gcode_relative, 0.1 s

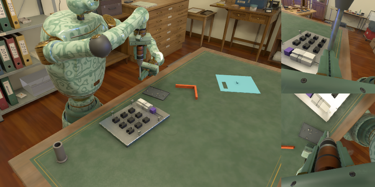R 438 51 280, 0 -1 -100, -81 -58 1, 38. L 438 62 140, -8 -98 -19, -100 8 0, 1. Base. Camera 930 -903 775, -38 73 -57, 89 45 -1

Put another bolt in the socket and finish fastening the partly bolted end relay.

T1 G91 G1 X-0.4 Y-0.5 Z-0.1 A0.2 B-0.1 C8.6 S27.7
T2 G91 G1 X0.0 Y0.0 Z0.0 A0.0 B0.0 C0.0 S0.0
